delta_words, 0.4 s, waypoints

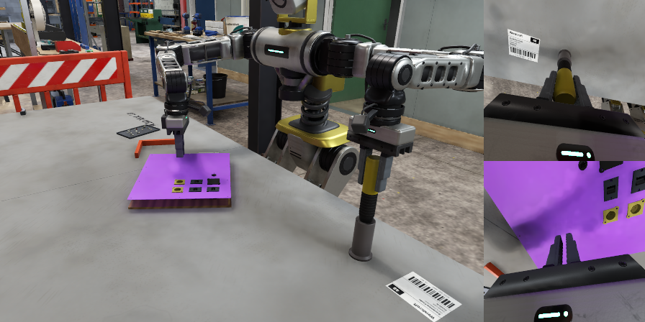R -182 403 1018, 0 100 1, -1 1 -100, 9. L 253 314 641, -1 100 -2, -55 1 84, 30. Base. Camera 485, 0 39 92, 100 0 0

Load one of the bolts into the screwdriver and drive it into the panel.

R left 84 up 4 away 141 cw 5 open 1 L away 1 tipaway 1 close 10 B500500500
